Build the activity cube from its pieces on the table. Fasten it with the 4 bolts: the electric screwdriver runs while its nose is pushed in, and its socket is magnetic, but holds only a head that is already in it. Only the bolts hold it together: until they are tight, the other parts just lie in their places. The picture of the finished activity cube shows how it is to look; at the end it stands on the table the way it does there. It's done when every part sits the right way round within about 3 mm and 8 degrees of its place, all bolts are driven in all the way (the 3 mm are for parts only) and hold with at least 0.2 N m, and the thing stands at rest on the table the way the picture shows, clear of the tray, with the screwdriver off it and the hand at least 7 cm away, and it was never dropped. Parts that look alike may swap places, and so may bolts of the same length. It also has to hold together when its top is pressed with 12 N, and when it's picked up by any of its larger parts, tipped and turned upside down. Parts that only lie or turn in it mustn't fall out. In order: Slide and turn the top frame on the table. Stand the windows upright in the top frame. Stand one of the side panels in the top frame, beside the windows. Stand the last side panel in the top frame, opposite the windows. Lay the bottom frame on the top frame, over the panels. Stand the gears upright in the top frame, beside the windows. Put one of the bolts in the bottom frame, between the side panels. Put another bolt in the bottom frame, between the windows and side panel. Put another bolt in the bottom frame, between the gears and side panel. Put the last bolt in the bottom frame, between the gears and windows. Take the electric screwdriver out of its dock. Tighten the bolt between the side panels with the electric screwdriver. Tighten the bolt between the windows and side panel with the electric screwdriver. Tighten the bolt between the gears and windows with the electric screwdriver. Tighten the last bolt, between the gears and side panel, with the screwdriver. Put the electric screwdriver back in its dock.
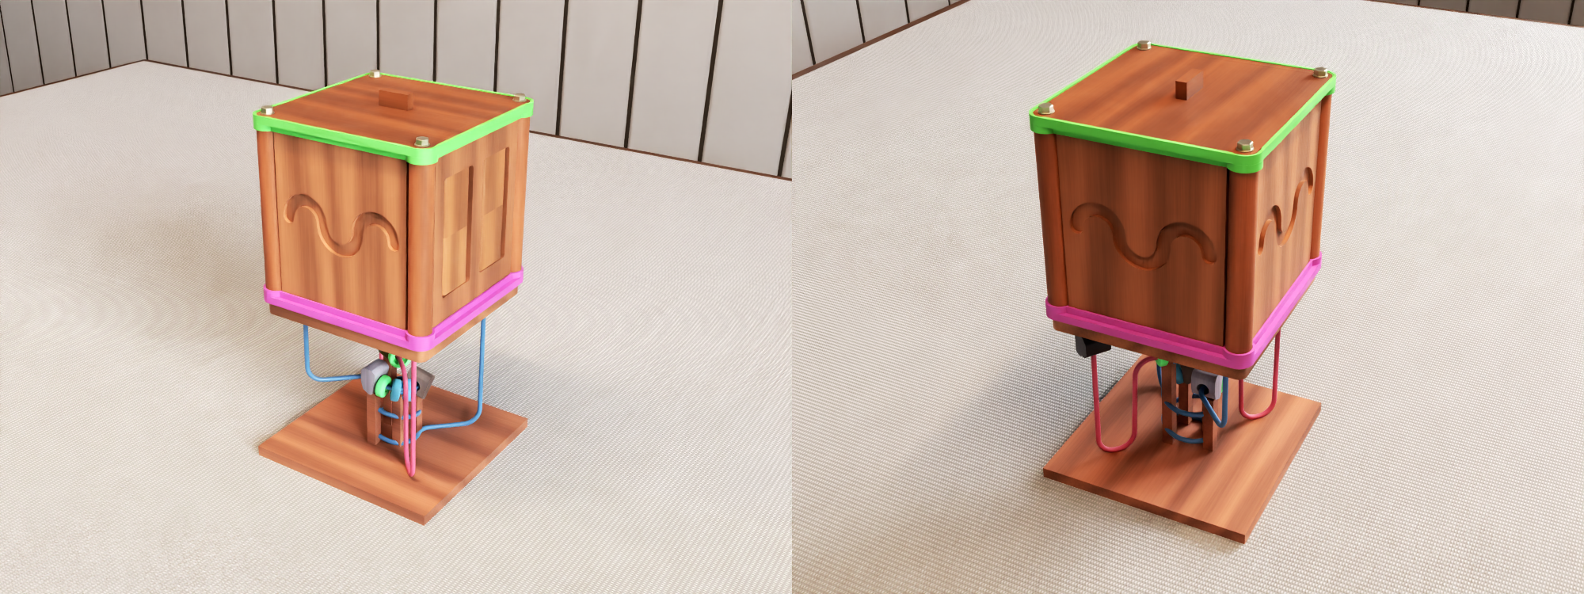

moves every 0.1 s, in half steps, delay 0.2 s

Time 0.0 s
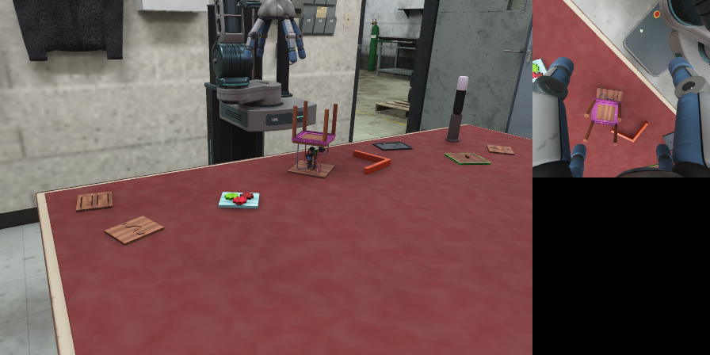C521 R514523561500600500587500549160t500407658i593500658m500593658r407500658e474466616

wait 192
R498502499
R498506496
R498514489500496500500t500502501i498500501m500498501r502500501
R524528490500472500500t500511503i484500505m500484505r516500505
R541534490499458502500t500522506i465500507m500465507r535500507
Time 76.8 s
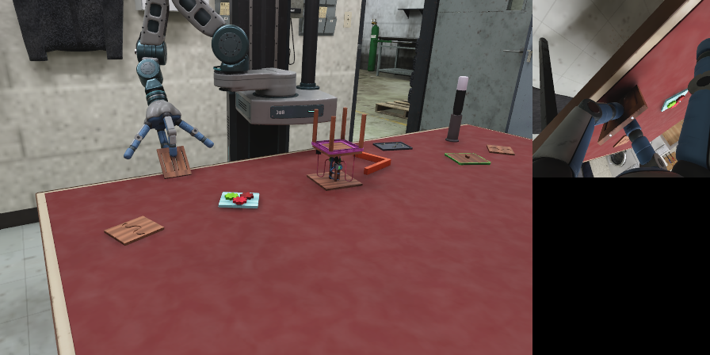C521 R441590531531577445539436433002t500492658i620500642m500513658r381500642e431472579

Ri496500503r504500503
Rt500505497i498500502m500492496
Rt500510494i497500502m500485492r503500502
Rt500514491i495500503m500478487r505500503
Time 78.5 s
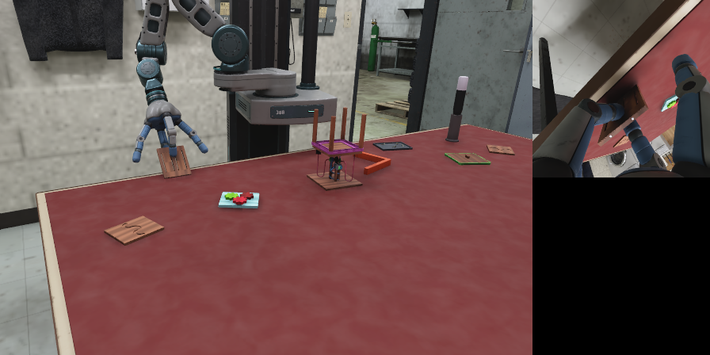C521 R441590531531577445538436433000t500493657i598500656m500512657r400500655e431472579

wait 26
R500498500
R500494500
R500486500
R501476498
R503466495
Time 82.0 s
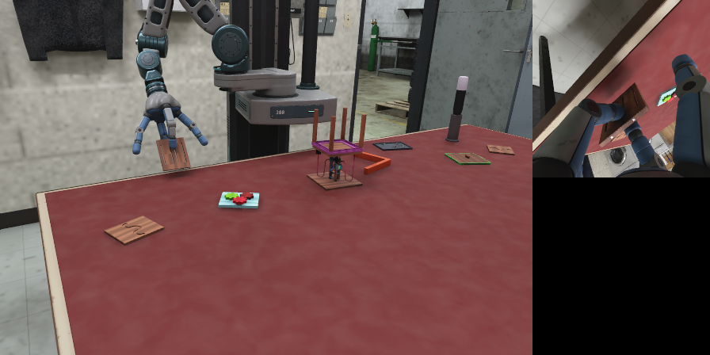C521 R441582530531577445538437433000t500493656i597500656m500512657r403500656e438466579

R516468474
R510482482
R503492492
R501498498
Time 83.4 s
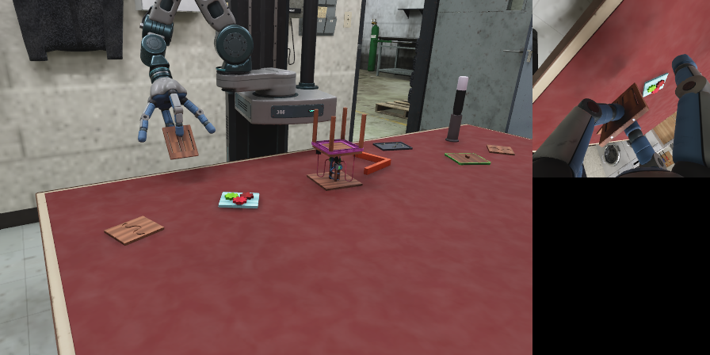C521 R450572521534577446542436435000t500493656i597500656m500512657r403500656e451459573

R536498487500490500500 B478499568
R529500491500492500500 B476498572
R521500495 B476498573
R511500498498498499500 B477498569
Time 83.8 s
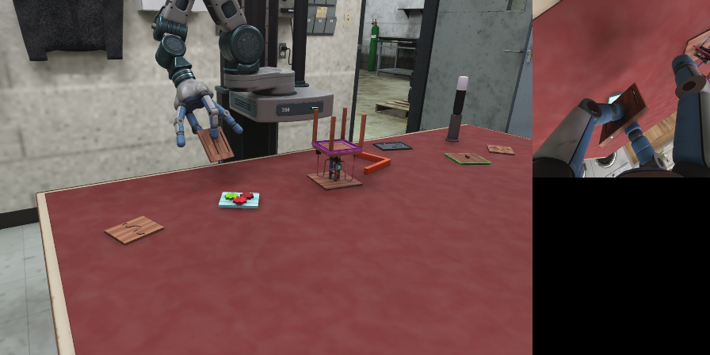C521 R474572516547577457557436448000t500493656i597500656m500512657r403500656e460459567

R497500500 B479498562
R483500500500504500500 B482499553
R471498499500508500500 B486499540
R463500501500510500500 B491499527
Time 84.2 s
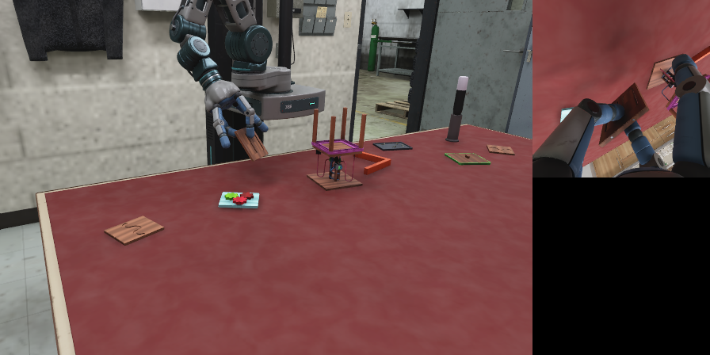C521 R496572520556577469568436464000t500493656i597500656m500512657r403500656e470459565

R456500501500510500500 B496499513
R453500501500512500500
R457500502501510498500
R470500504500506500500
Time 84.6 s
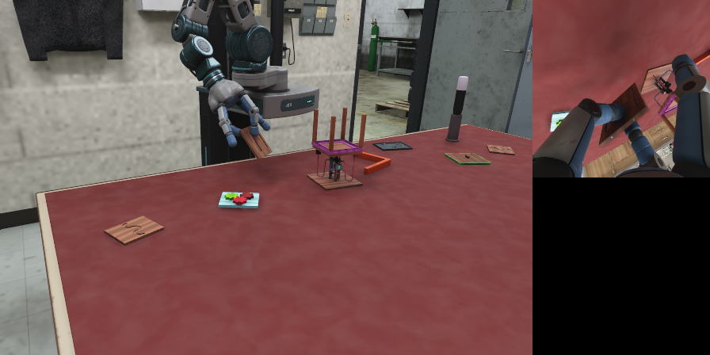C521 R497572523557577471569436466000t500493656i597500656m500512657r403500656e469459568

R486500502500504500500
R497500500
hold
hold
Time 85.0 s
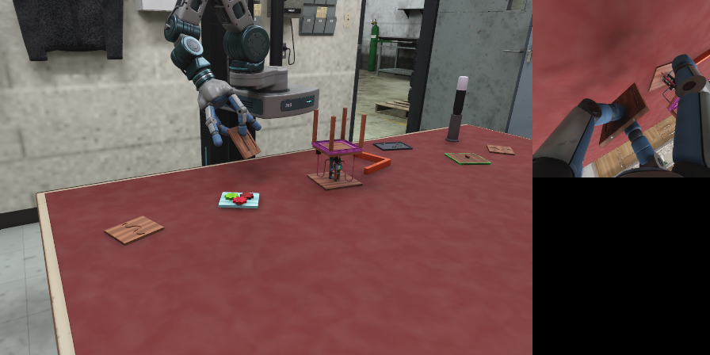C521 R489572523555577468566436461000t500493656i597500656m500512657r403500656e466460570

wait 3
B500500500
R502494497499498502500
R506486492499496504500
R517472483499494509500
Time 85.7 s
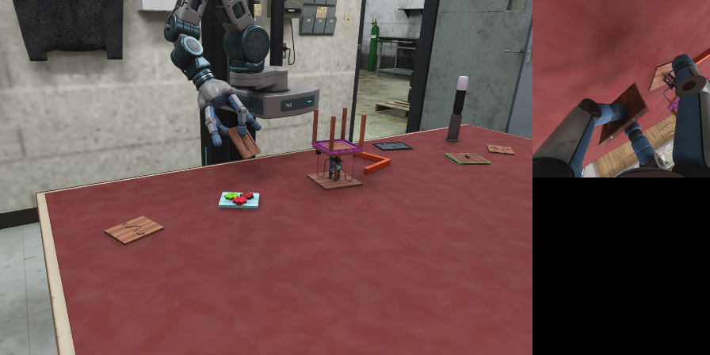C521 R489572523555577468566436461000t500493656i597500656m500512657r403500656e466460570

R528456474497488515500
R543444467495484521500
R554436465496482524500
R565434467496480524500
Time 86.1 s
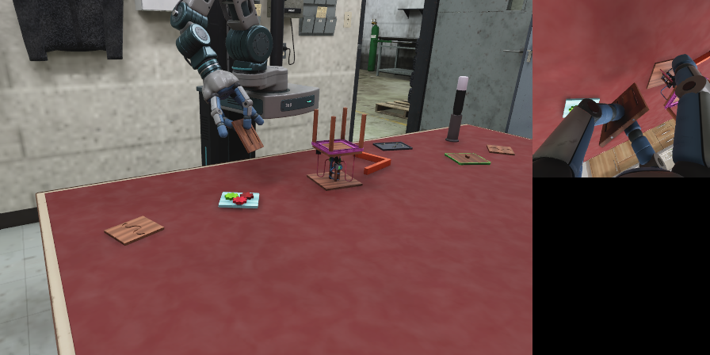C521 R492566520552580469572440466000t500493656i597500656m500512657r403500656e475456572

R571436472497480522500
R578440476497480522500
R581446482498478520500
R584450485499478522500
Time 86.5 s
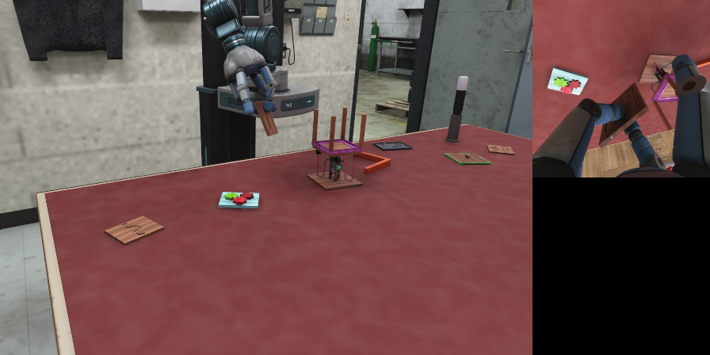C521 R506551512540588474587455480000t500493656i597500656m500512657r403500656e496451580

R586452489499480522500
R591454493499478522500
R592458498501478520500
R591462503501478520500t500513493
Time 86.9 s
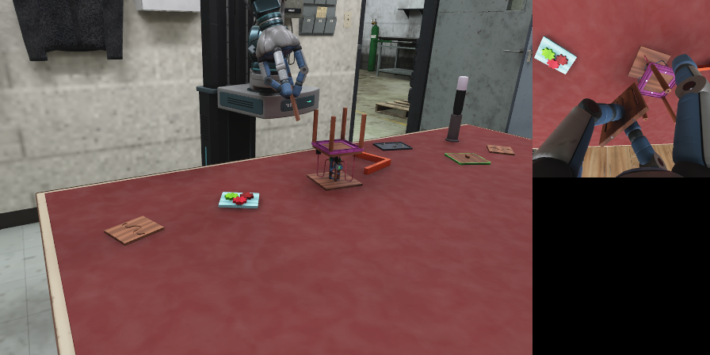C521 R524540509529593479595470494000t500493656i597500656m500512657r403500656e510451587

R589466509502476521500
R592472516504474522500
R590478522504474522500
R584484530506472523500
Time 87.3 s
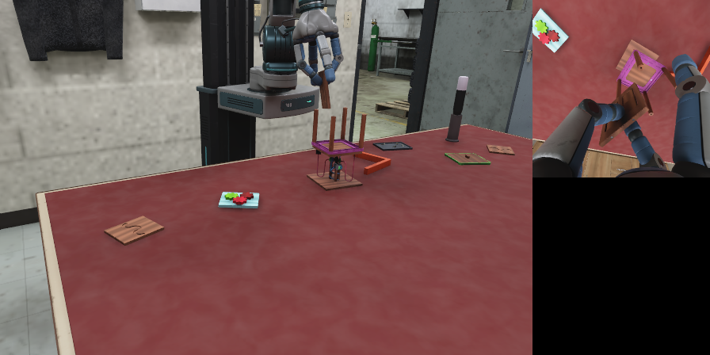C521 R544532510517597484598485511000t500493657i597500656m500512657r403500656e519451589

R576494539507470525500
R561504538507474522500
R543514530504482515500
R523518519503488510500
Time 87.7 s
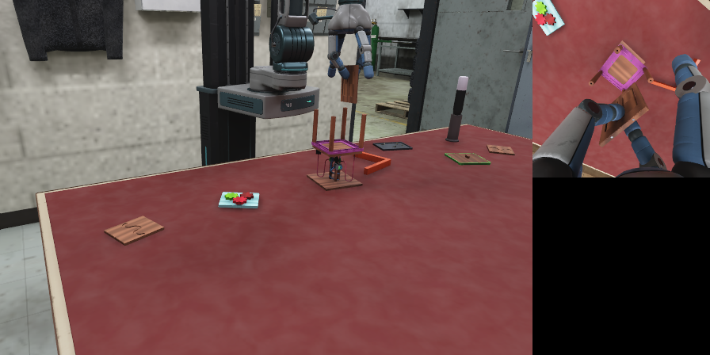C521 R561530517502600491595500531000t500493657i597500656m500512657r403500656e528451587

R507516507
R502510501
hold
hold
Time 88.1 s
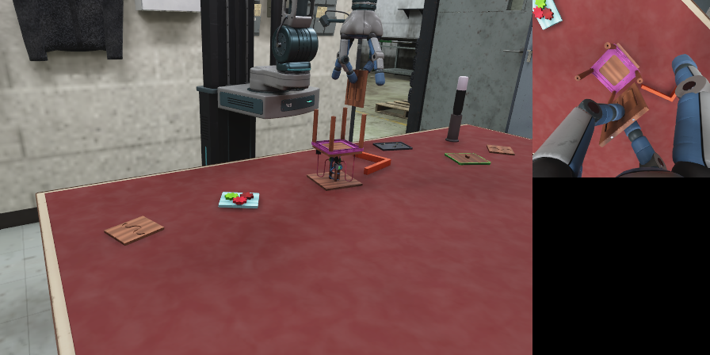C521 R565533521497600493592505538000t500493657i597500656m500512657r403500656e533451586

Rt500513492
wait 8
R499502502501500496500
R497506500503500492500
R497508498504502491500
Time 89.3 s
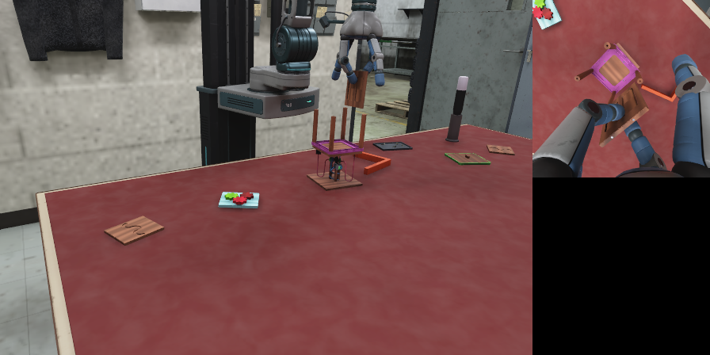C521 R565533521497600493592505538000t500493657i597500656m500512657r403500656e533451586

R498510499503502492500
R500510500502500494500
R499508502
hold
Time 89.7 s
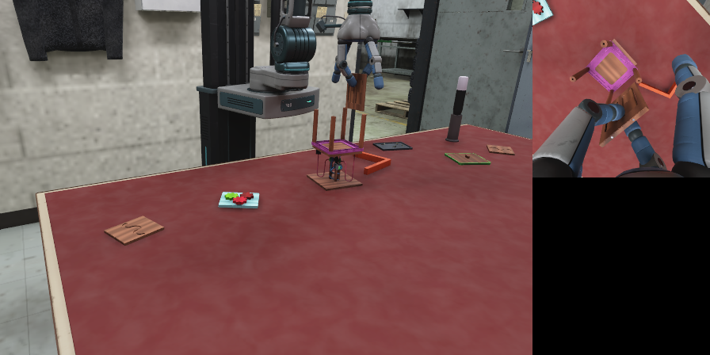C521 R565535521503600495593499537000t500493657i597500656m500512657r403500656e531451585

R499502502
R499502502502500501500
R500502500503500502500
R502504497506500502500
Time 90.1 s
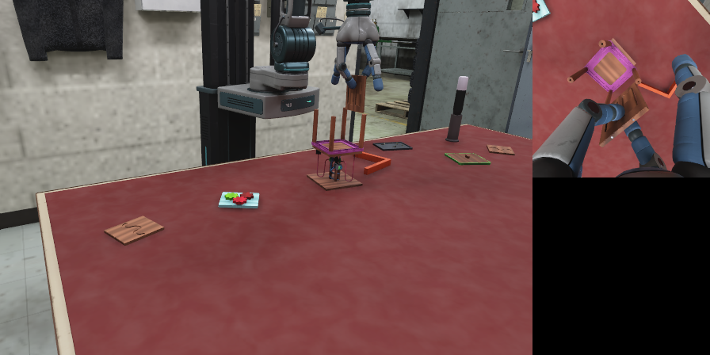C521 R565536521504600496593498538000t500493657i597500656m500512657r403500656e530451585

R502504497506500502500
R501506496506500502500
R501508496506500502500
R501510496
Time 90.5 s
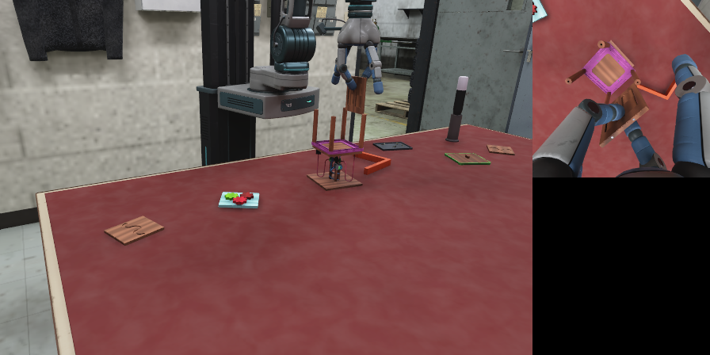C521 R565537521502600500593498538000t500493657i597500656m500512657r403500656e532451583

R501512498
R500518500499500502500
R503526500
R506532502497500508500
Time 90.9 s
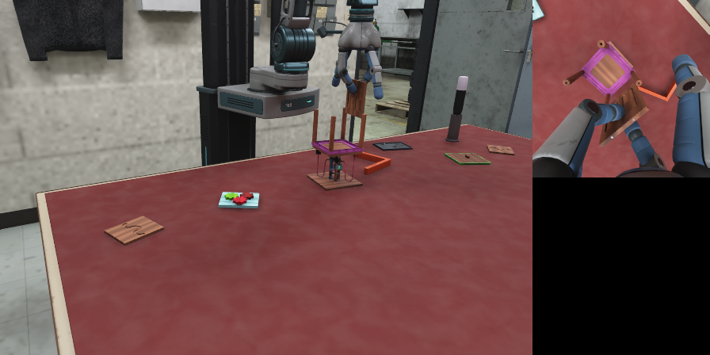C521 R565540520502600502593498537000t500493657i597500656m500512657r403500656e533452580

R511536505494500515500
R517536507491500520500
R519538508490500525500
R517538507489500526500
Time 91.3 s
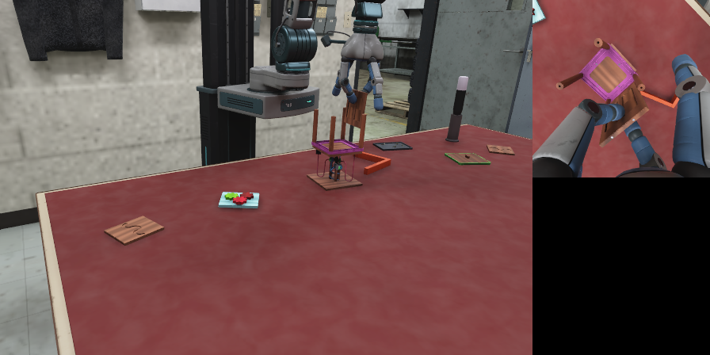C521 R566546520496600500593504537000t500493657i597500656m500512657r403500656e536452578

R519538508489500526500
R517534507489500522500
R514526505492500519500
R507514505495500511500
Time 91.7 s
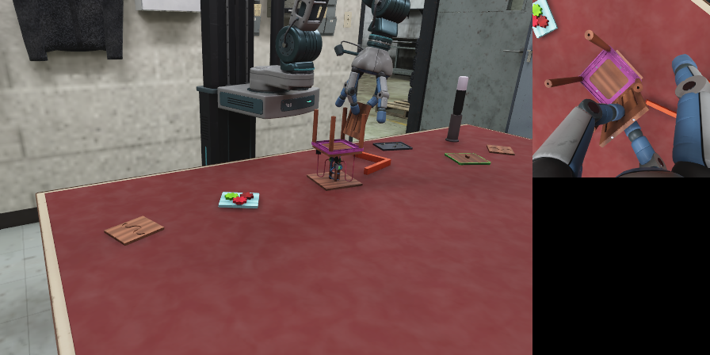C521 R570555522476597493590525536000t500493657i597500656m500512657r403500656e548455576

R502506501
hold
hold
hold
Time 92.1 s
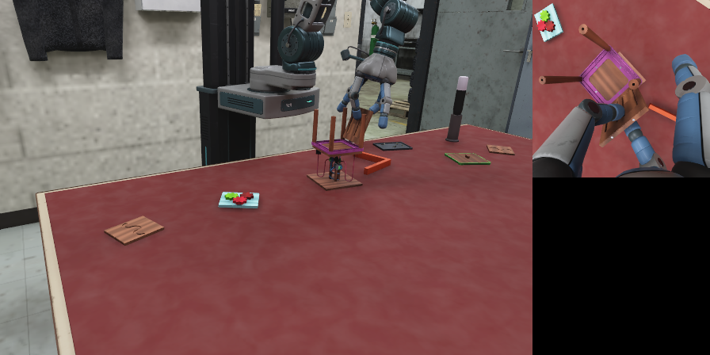C521 R571558522470595489588532535000t500493657i597500656m500512657r403500656e554457575

Re493502493
hold
hold
hold
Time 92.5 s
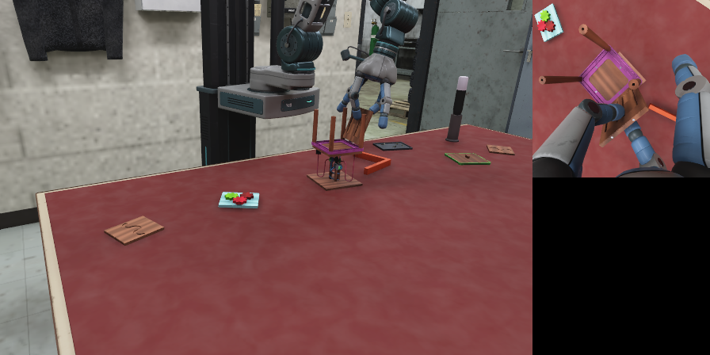C521 R571558522470595489588532535000t500493657i597500656m500512657r403500656e554457575

hold
R500500500
R500504500
R502506501500500503500
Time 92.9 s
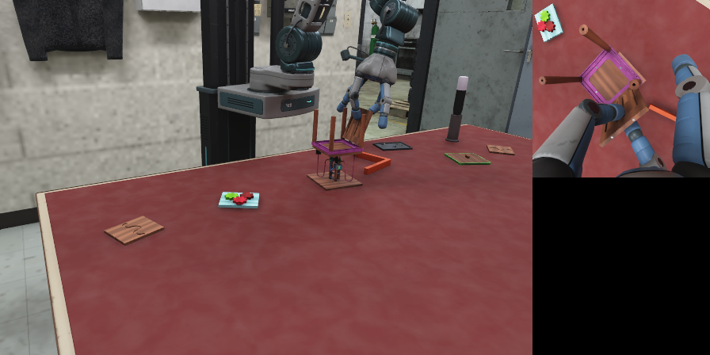C521 R570558522470595490588532535000t500493657i597500656m500512657r403500656e553457574

R500506500
R503506500
hold
R503502502
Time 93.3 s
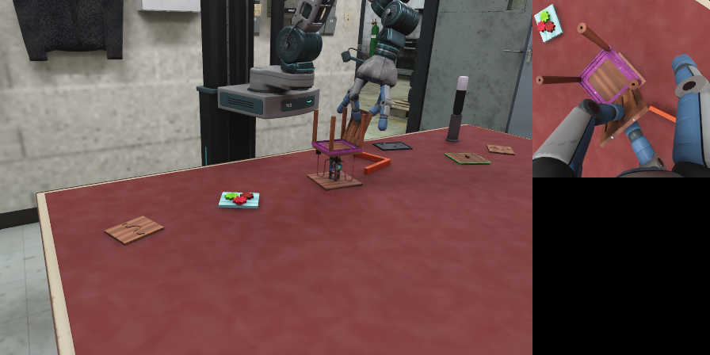C521 R571559522469594490588533535000t500493657i597500656m500512657r403500656e554457574

R505500503
R503500502501500498500
R498500499502500494500
R495498497503500492500
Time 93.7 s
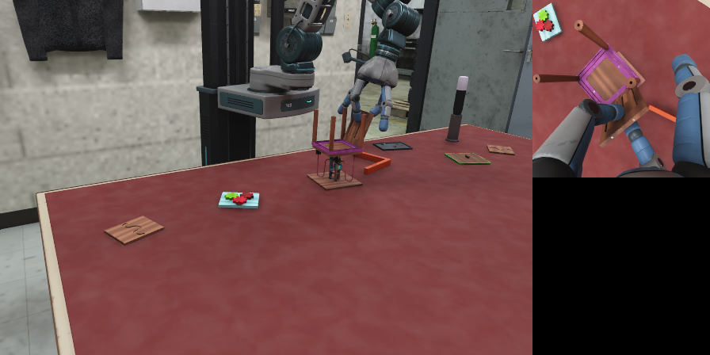C521 R571559523469594490588533535000t500493657i597500656m500512657r403500656e555458574

R492496497504500491500
R490498498506500487500
R486498495506500485500
R486498495507500483500
